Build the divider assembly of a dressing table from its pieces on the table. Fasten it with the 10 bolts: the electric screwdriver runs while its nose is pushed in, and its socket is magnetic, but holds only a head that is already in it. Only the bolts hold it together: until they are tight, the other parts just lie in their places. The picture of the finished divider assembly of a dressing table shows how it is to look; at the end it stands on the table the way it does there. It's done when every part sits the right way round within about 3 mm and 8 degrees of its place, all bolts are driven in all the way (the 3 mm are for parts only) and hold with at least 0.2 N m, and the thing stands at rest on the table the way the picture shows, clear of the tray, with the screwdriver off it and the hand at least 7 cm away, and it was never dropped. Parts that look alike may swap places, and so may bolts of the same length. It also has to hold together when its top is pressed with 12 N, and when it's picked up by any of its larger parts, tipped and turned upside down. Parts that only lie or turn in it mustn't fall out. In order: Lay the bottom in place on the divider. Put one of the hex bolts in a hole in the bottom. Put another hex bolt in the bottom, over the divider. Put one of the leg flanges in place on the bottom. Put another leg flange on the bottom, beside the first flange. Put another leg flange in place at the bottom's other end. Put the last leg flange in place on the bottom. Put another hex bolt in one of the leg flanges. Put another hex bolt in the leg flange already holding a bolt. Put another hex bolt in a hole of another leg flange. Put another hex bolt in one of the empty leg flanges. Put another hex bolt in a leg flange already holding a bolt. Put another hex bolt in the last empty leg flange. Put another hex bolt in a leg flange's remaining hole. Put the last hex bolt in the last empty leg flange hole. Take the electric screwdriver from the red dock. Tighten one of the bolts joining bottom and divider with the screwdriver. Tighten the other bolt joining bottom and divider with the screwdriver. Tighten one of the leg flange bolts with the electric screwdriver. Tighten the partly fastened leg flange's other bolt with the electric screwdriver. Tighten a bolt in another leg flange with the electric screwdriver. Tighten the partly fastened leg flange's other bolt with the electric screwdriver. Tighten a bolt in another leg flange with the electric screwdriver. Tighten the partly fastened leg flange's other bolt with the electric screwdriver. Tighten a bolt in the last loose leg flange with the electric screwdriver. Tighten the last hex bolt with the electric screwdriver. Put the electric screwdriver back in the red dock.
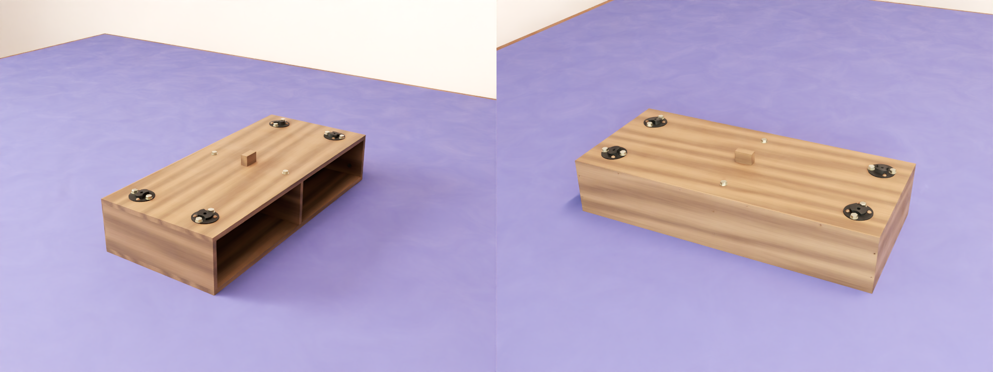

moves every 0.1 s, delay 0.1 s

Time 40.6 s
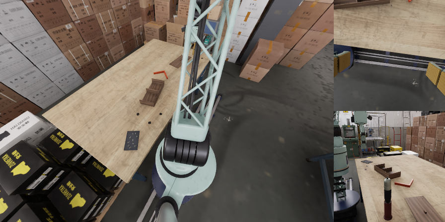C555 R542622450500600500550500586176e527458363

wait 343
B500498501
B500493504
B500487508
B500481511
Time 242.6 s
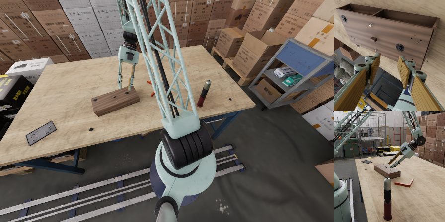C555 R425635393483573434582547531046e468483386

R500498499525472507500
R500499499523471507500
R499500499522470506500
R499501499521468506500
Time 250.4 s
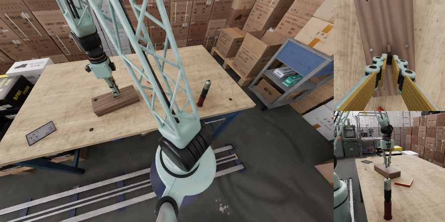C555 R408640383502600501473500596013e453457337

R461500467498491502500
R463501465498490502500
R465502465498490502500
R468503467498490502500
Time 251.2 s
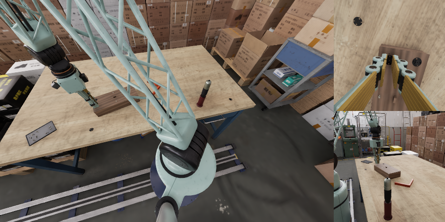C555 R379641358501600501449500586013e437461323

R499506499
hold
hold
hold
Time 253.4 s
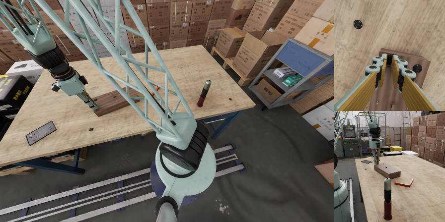C555 R378644357500600500446500584013e435462324

R506502504
hold
R502502501500500500500
hold
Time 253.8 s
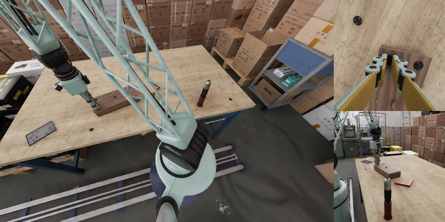C555 R380644359500600500446500584013e436462325

R500501500
hold
hold
hold
hold
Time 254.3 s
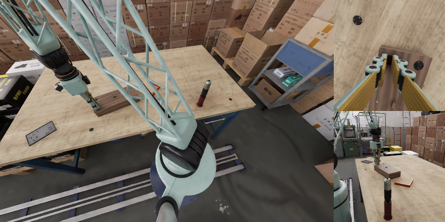C555 R380645359500600500446500584013e436462325

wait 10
R500500500500500500514
R500500500500500500508
hold
hold
hold
hold
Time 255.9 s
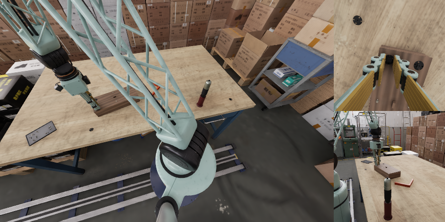C555 R380645359500600500446500584021e436462325

hold
R500499500
R500498500
hold
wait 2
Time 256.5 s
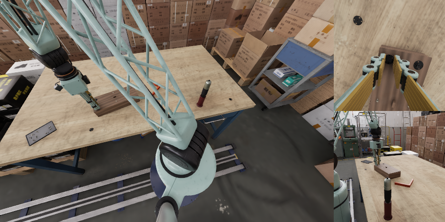C555 R380644359500600500446500584021e436462325

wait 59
R500500500500500500531
R501496500500501500500
R503489500500504500500
R511487508500511500500
R522490521500521501500
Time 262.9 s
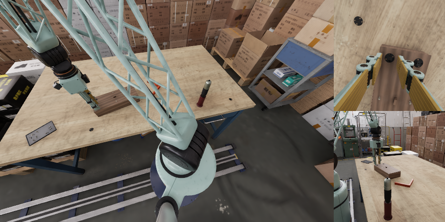C555 R381641359500600500450500587047e438461324

R529494533499525501500
R531496539499524500500
R531497543500521499500
R533498543501518499500
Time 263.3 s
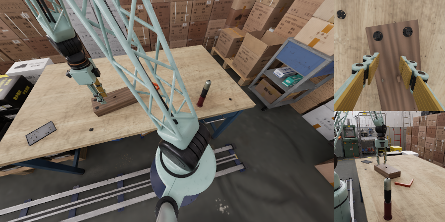C555 R393639373499600499482501598052e446458330

R536499542501516499500
R538501541501515499500
R540502539502514499500
R541502536502513499500
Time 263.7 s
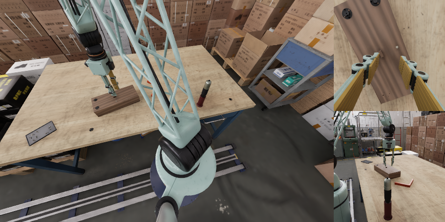C555 R407639388498600498503502600052e455458340

R542501534502512499500
R542500533502511498500
R543499531501510498500
R545499530501510498500
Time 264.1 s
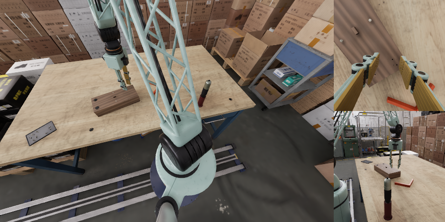C555 R424639402497600499521502598052e465458348

R548499528502510498500
R549499526502509498500
R551499525501509498500
R551499524501509498500
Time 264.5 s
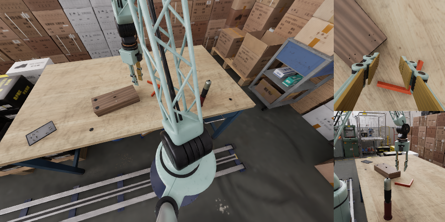C555 R447639415497600499537502593052e476458354

R552499521501509498500
R552500519502508498500
R553500518501508498500
R551500516501508498500
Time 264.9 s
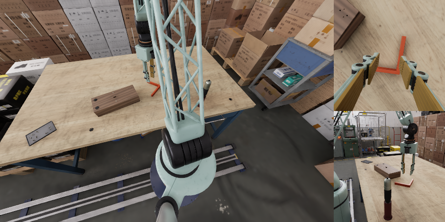C555 R466639423497600500547502588052e488457359

R552501515501508498500
R552501513501508497500
R554500511501508497500
R554500508501508498500
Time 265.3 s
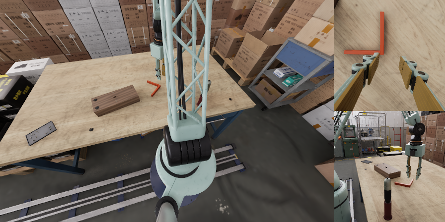C555 R490639429497600500559502581052e500458362

R554500505501508498500
R554501504501508498500
R553500502500508497500
R554501500500508497500
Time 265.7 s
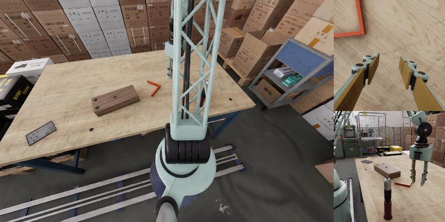C555 R513639431496600501568502573052e513458363

R553501497500508498500
R554501495500508498500
R554501494500508498500
R555501493500509497500
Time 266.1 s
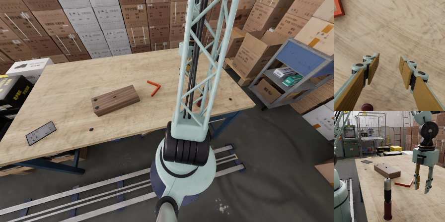C555 R533639430496600501575502566052e526458363

R555501492500509497500
R553502490500509497500
R553502487500509498500
R551502484500509498500
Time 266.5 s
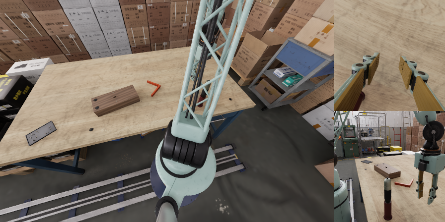C555 R558640426497600502584502554052e538458361

R550502482500510498500
R549503480499510497500
R550503478499511497500
R550504478499512498500
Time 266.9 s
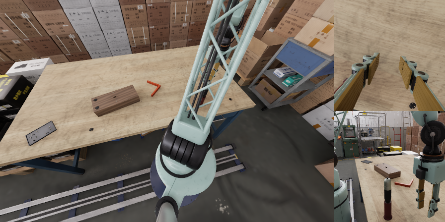C555 R579641418497600503591501541052e550459357

R549504476499512498500
R547505474499513498500
R545505471499514498500
R546506469499516498500
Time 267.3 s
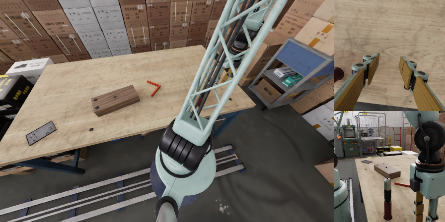C555 R599642407497600503597502522052e562460352

R543507468499518498500
R540508467499519498500
R533510470499519498500
R526511475499519498500
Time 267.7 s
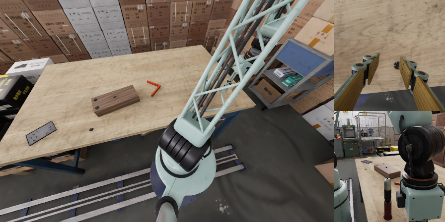C555 R617645394498600504600502496052e574461346

R517512483499516498500
R509511490499512498500
R503508496498507498500
R501503499
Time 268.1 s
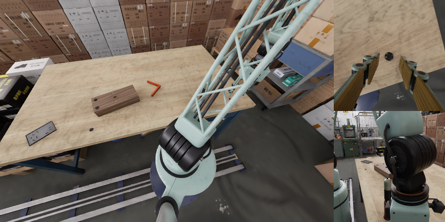C555 R623650387499600505597502475052e581463343

hold
hold
hold
hold
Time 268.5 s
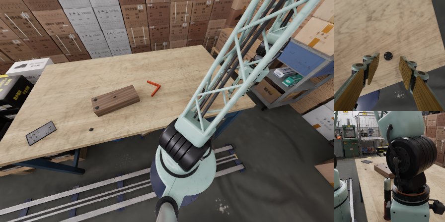C555 R623650387501600503596500474052e581464344

hold
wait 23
R500501500500500500481
R499505498
R497512496
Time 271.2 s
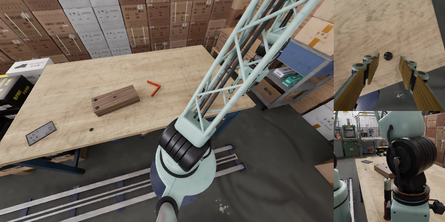C555 R623650387501600503597500474052e581464345

R496516495
R497517495
R498514495
R499511497
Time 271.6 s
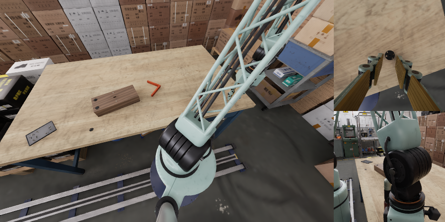C555 R622657385501600503597500474033e583467347

R500508499
R500506500
R500503500
hold
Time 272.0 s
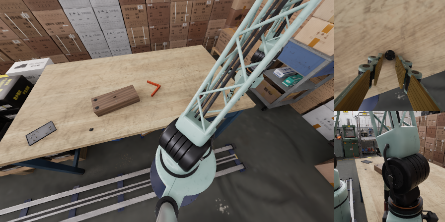C555 R622660385501600503597500474033e586469349

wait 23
R500502500501500500490
R500502500501500500490
R500502500500500500490
hold
